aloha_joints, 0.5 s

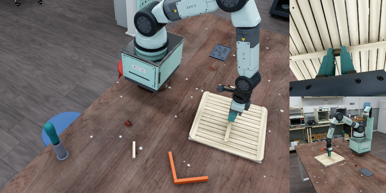R joints 1 53 -4 108 9 20 -21, 451 -64 53, -1 0 -100, -17 99 0, 17. Camera 485 -837 903, -37 57 -73, 84 54 0
[0.020, 0.925, -0.069, 1.886, 0.152, 0.345, -0.373, 0.18]

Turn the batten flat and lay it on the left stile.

[0.026, 0.954, -0.066, 1.875, 0.152, 0.326, -0.376, 0.00]
